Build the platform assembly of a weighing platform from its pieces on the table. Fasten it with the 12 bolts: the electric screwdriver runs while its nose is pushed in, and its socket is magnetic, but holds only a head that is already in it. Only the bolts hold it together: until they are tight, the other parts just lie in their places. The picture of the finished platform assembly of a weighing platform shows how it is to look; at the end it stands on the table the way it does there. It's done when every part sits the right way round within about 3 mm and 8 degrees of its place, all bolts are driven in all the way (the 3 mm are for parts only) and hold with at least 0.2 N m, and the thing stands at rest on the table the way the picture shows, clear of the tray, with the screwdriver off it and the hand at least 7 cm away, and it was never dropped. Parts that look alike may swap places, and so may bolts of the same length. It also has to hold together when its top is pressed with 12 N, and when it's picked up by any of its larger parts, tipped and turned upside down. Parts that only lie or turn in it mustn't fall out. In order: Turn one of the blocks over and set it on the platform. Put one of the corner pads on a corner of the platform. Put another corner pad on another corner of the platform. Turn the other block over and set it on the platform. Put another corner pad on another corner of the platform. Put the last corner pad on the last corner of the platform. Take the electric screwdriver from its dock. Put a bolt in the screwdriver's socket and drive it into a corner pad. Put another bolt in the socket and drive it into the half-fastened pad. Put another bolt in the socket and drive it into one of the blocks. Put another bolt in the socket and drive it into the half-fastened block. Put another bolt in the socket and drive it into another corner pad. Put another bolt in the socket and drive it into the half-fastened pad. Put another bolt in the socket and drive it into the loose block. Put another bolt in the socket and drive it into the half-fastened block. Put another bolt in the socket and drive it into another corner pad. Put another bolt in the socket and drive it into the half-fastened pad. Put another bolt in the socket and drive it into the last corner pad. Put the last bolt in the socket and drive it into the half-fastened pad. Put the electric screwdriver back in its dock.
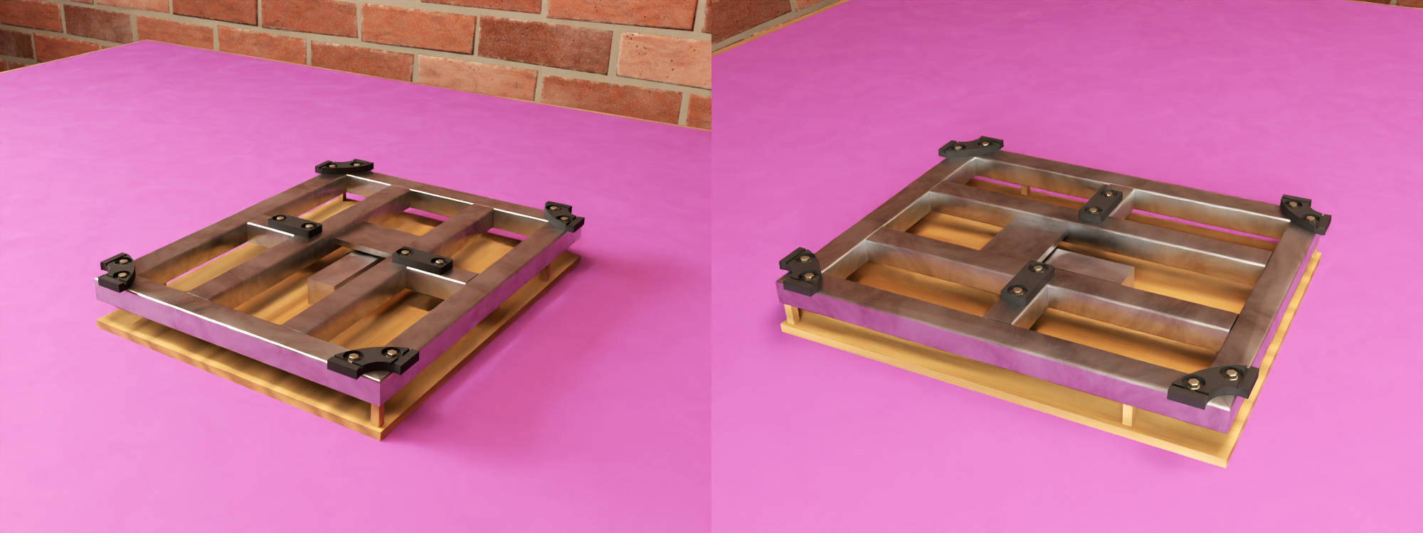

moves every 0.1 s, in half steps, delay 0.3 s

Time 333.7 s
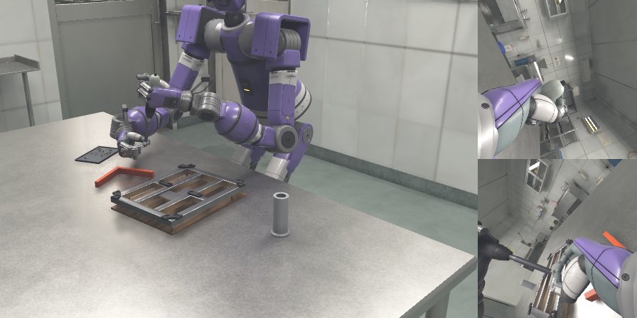C521 R431633632587502452452513413000t518538606i520551608m507543571r490541563e435633742 L429581632422464551555498583000t535436603i520462567m505463567r491466562e536637659

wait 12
Lm500490492
hold
hold
hold
hold
hold
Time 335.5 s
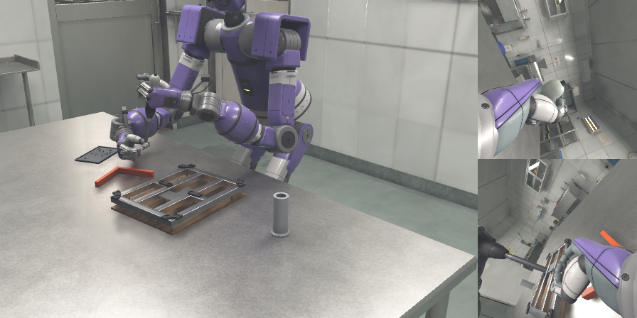C521 R431635632587502452452513413000t518538606i520551608m507543571r490541563e436633742 L429581632422464551555498583000t535436603i520462567m506463566r490466561e536637659

Lr499492490
hold
hold
hold
hold
Lm500490493
hold
hold
hold
hold
hold
Lr499491490
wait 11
Li501491491
hold
hold
hold
hold
hold
Lr500491491
hold
hold
hold
hold
hold
R502496498498492498500 Lm499490492
R502492496498482496500 Lr499491490
R502488494498478494500
R502488496498480494500
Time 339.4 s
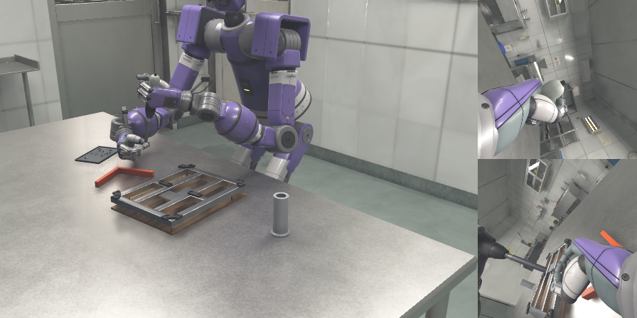C521 R431635632588502452452513413000t518538606i520551608m507543571r490541563e436633742 L429581632422464551555498583000t535436603i520462567m506463567r491466562e536637659

R502490498498486496500 Li501491490
R502494498
R502496498500500500500
Lm500490493
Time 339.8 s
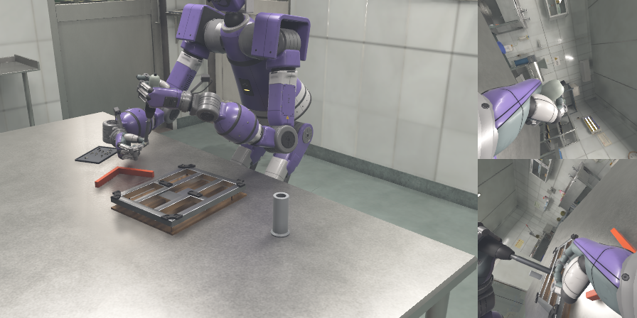C521 R431633632594497465466513407000t518538606i520551608m507543571r490541563e432630736 L429581632422464551555498583000t535436603i520462567m505463566r491466562e536637659

R500498502500506502500
R500498502498510502500
R502498500496512502500
R502498500496514502500
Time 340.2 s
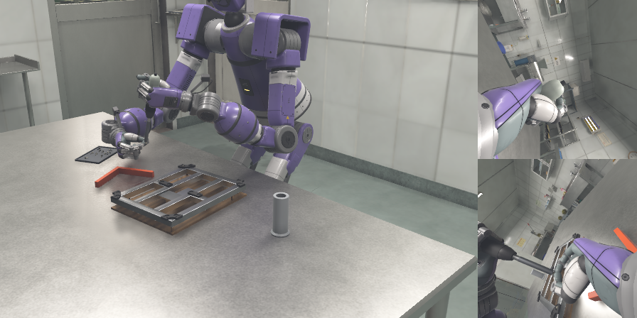C521 R432632631594497466467513407000t518538606i520551608m507543571r490541563e432630735 L429581632422464551555498583000t535436603i520462567m505463567r491466562e536637659

R502498502498514504500
R500500502498514504500
hold
R500502500498504500500
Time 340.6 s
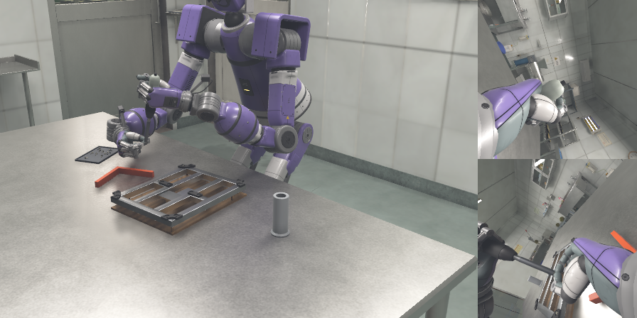C521 R432632631590498457457511410000t518538606i520551608m507543571r490541563e435632738 L429581632422464551555498583000t535436603i520462567m505463567r491466562e536637659

R498504502
R498506502
Lm501490492
hold
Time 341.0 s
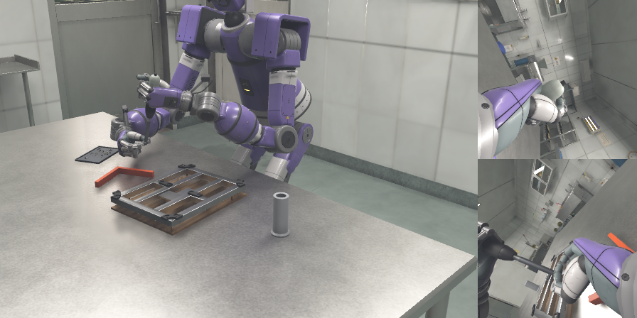C521 R432632631588499452452509412000t518538606i520551608m507543571r490541563e437633741 L429581632422464551555498583000t535436603i520462567m505463567r491466562e536637659

hold
hold
hold
hold
Lm499490493
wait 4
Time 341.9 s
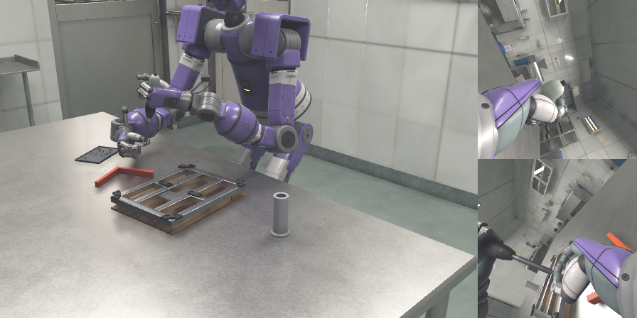C521 R431633631588498452452509412000t518538606i520551608m507543571r490541563e437634741 L429581632422464551555498583000t535436603i520462567m505463567r491466562e536637659

hold
hold
Li502491490
hold
hold
hold
Lr499492490
hold
hold
hold
Lm500490492
Li501491490
hold
hold
hold
hold
hold
hold
Li501491491m500490493
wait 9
Lr499491491
hold
hold
hold
hold
hold
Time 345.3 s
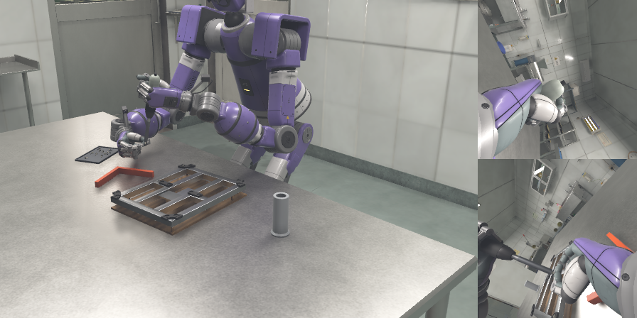C521 R431633631588498452452509412000t518538606i520551608m507543571r490541563e437634741 L429581632422464551555498583000t535436603i520462567m505463567r490466562e536637659

hold
hold
hold
Lr500491490
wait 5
R500502500t500501500
Li501491490
Rt500499500i500501500
Rt500498500i500502500
Rt500497500i500503500
Rt500496500i499507500m500500502r500500502 Lr499491490
Rt500498500m500500503r500499502
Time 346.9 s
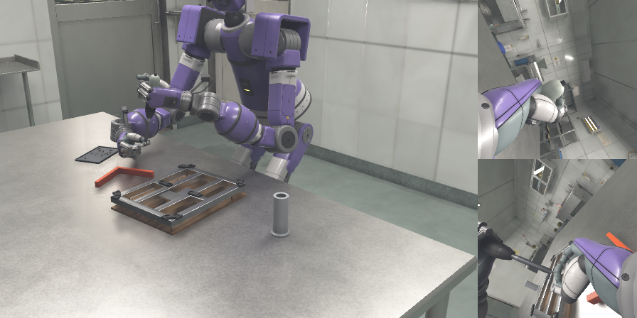C521 R431633631588498452452509412000t518538606i520551608m507543571r490541563e437634741 L429581632422464551555498583000t535436603i520462567m505463567r491466562e536637659

Rr500499502
R498500502r500499502 L502498500
R486500508r500500501 L510494498
R472500516502500502500m500500501 L522488496
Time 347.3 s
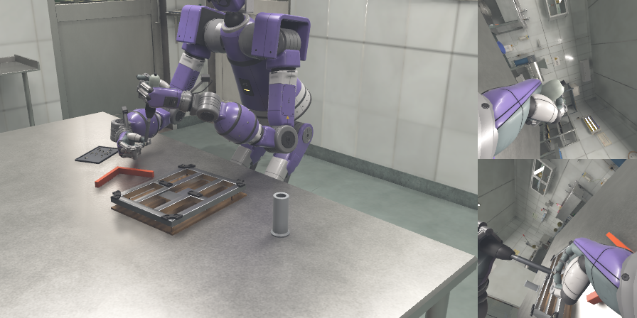C521 R431633631588498452452509412001t518534606i519557608m507543572r490541564e437634741 L429581632422464551555498583000t535436603i520462567m505463567r491466562e536637659

R460500525504500512500 L528492498498502498500
R454500529508502522500 L528498504498504498500
R452502535514506534500 L526502506496506496500
R449504539523510546500 L526504510496506496500
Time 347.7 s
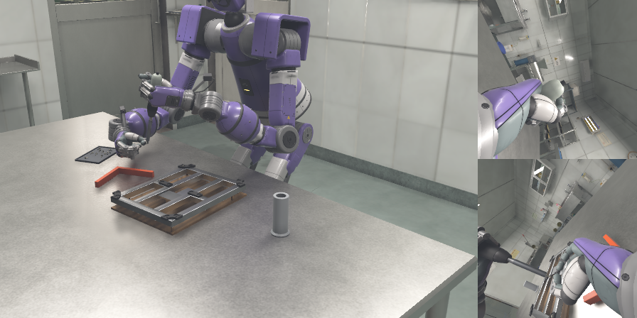C521 R428633633588499452452509413002t518534606i519559608m507543574r490540566e436633742 L431580631422464551555498583000t535436603i520462567m505463567r491466562e538637659

R451506541527514552500 L528508514494508494500
R453506543529520554500 L530510516494510494500
R455508543533528552500 L530510514492512494500
R455508543533534548500 L528510514492514494500
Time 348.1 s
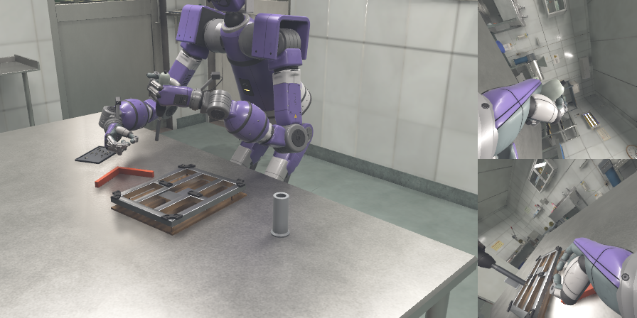C521 R419634639584521450448507415002t518534606i519559608m507543574r490540566e427629750 L437580632423467554558498582000t535436603i520462567m505463567r491466562e545636656

R455510541533540542500 L528510516490514492500
R455512539532546534500 L528510516490514492500
R453512541532554528500 L526512516492514494500
R451514543532558524500 L524514514490514494500
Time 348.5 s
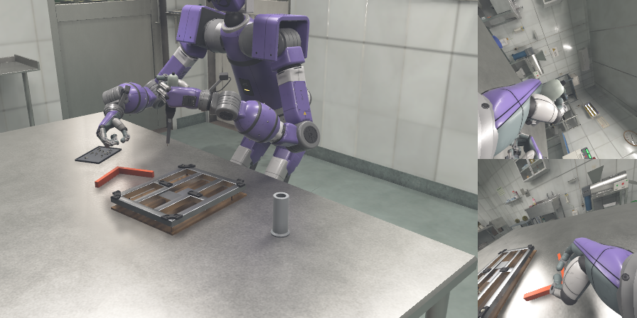C521 R406638650554565447429502429002t518534606i519559608m507543574r490540566e420623763 L444583636427473562565500576000t535436603i520462567m505463567r491466562e554633653

R451514541530562516500 L522516512490514492500
R453514539526564510500 L520516510490514494500r499492490
R453518539524566506500 L518516510490514494500
R454522537520566502500 L516516510490514494500
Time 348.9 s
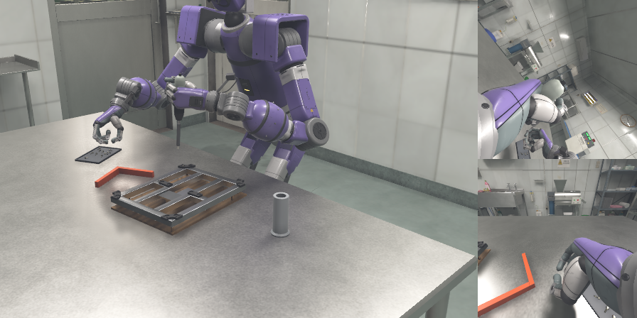C521 R395641659518586452408497461002t518534606i519559608m507543574r490540566e423625763 L450586640432481571572501569000t535436603i520462567m505463567r491466562e561630651

R456522535518568500500 L514516508492512494500
R460524533516568498500e507504438 L510516506492510496500
R466524526512562498500 L508516504492508496500
R472526522508558498500 L506516504494508498500
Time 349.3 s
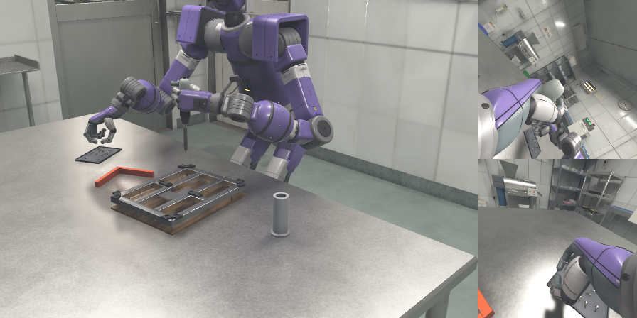C521 R383644668494593464400496507002t518534606i519559608m507543574r490540566e427629753 L454590642439489579579502561000t535436603i520462567m505463567r490466561e564629650

R480528516504544498500 L506518502496506498500
R486528512504530498500 L504520502
R492528508502516498500 L502522502
R498526504 L500520502
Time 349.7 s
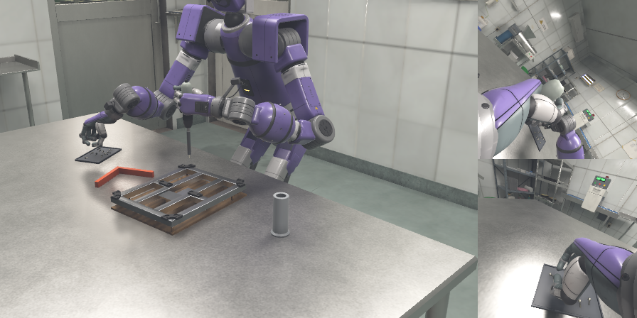C521 R375649675480595477415495552002t518534606i519559608m507543574r490540566e429629741 L457594643444493583583504556000t535436603i520462567m505463567r490466561e564629650

R500516502 L500512500
Lm500490492
L500500500
R500500500500502500500
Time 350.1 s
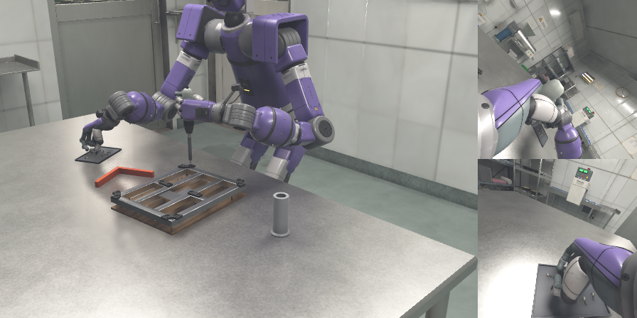C521 R373654677479596481423495563002t518534606i519559608m507543574r490540566e431630738 L457598644445494583583503555000t535436603i520462567m505463567r490466561e565630652

hold
hold
hold
hold
